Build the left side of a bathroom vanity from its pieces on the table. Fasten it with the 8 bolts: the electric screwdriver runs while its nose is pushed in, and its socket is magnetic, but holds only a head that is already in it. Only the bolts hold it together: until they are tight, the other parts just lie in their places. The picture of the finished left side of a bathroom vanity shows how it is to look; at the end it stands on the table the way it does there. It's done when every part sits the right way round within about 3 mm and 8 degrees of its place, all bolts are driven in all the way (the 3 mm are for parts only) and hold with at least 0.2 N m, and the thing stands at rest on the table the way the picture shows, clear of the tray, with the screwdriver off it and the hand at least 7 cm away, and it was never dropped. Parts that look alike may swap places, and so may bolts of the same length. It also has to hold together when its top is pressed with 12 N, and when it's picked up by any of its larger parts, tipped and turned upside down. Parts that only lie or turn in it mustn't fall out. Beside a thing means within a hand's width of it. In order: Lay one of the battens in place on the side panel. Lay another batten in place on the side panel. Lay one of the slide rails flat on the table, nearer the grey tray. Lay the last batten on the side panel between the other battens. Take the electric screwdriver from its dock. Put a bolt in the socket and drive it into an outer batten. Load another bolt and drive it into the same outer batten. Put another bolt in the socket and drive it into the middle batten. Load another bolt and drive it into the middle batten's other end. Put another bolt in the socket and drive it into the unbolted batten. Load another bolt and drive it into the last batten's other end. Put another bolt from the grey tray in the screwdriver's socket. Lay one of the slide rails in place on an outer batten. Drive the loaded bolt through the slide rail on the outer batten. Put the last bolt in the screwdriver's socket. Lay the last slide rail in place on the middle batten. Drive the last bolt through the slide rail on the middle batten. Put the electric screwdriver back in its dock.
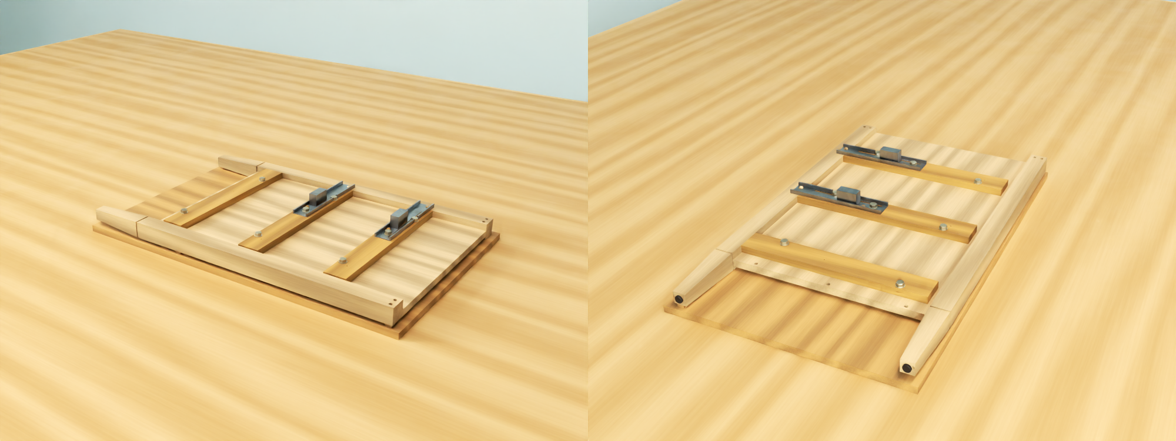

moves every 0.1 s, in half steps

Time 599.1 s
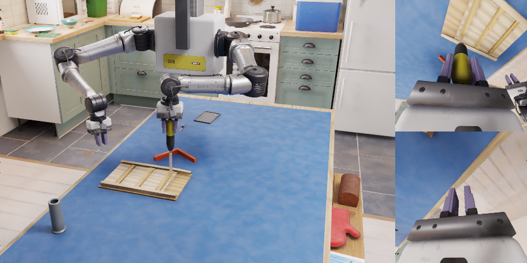C524 R396700668506599490415500447015e349625735 L471668623498600496400499506032e553622644

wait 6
L500502500
L500506500
L500510500
L500508500
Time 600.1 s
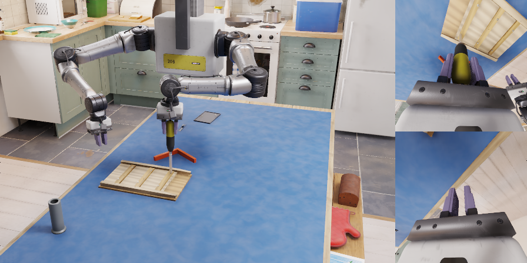C524 R396700668506599490415500447015e349625735 L471670623498600496400499506032e553623644

L500506500
L500510500
L500510500
L500508500
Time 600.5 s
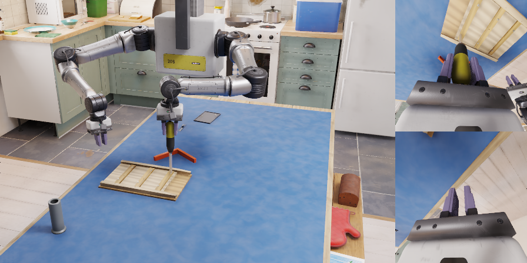C524 R396700668506599489415500447015e349625735 L471671623498600497400499506032e553623644

L500508500
hold
hold
L501508502
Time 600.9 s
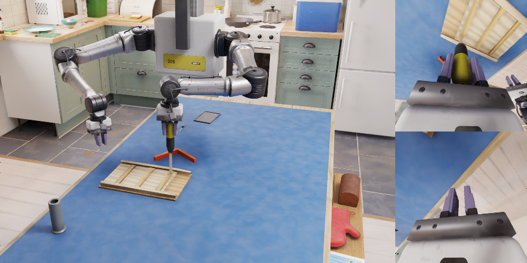C524 R396700668506599489415500447015e349625735 L471671623499600497400499506032e553623644

hold
hold
L500508500
hold
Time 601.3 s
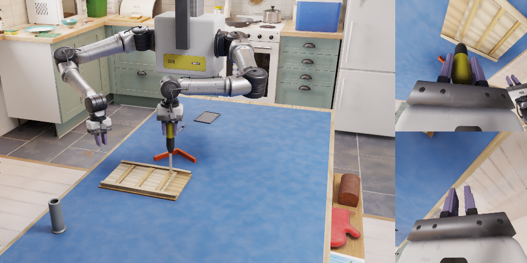C524 R396700668507599489415500447015e349625735 L471671623499600497400499506032e553623644

hold
hold
hold
L500508500
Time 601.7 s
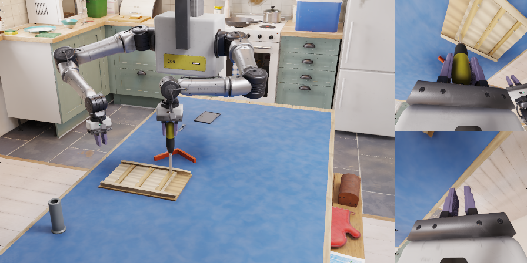C524 R396700668506599489415500447015e349625735 L471671623499600497400499506032e553623644

hold
hold
L500508500
hold
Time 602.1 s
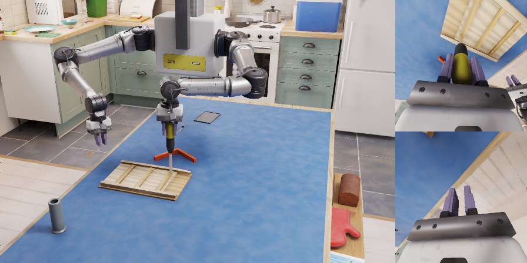C524 R396700668506599489415500447015e349625735 L471671623499600497400499506032e553623644

hold
L501508502
hold
L500508500
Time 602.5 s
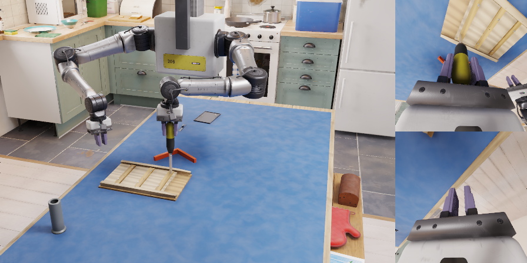C524 R396700668506599489415500447015e349625735 L471671623499600497400499506032e553623644

L500508500
hold
hold
hold
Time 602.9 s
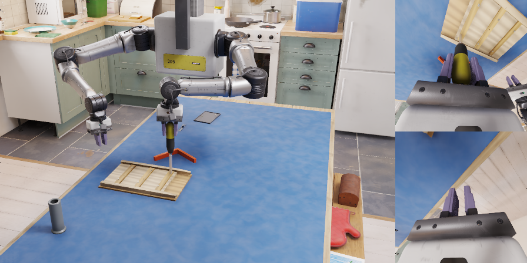C524 R396700668506599489415500447015e349625735 L471671623499600497400499506032e553624644

L501508502
hold
L500508500
hold
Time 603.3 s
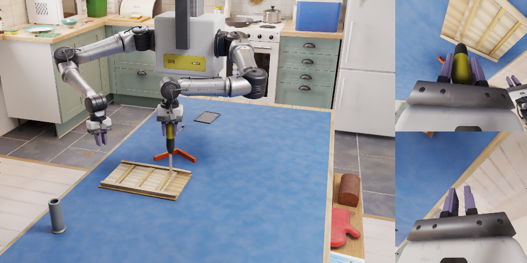C524 R396700668506599489415500447015e349625735 L471672623499600497400499506032e553624644

L500508500
hold
hold
hold
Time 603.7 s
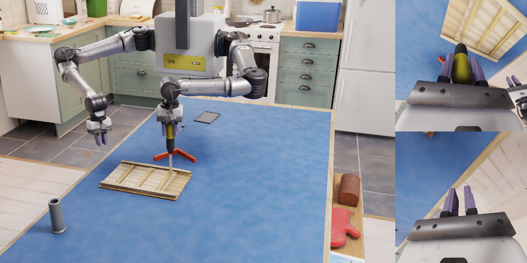C524 R396700668506599489415500447015e349625735 L471672623499600497400499506032e553624644

hold
L500508500
hold
hold
